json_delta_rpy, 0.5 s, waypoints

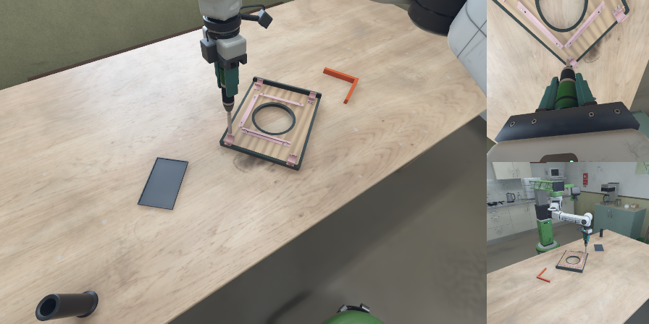R 881 -27 199, -6 3 -100, -100 -3 6, 31. Base. Head -31 59. Camera 500 160 551, 44 -27 -86, -52 -85 0

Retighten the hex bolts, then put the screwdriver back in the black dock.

{"arm": {"position": {"x": -0.4, "y": 1.9, "z": -4.8}, "grip": 0.00}}
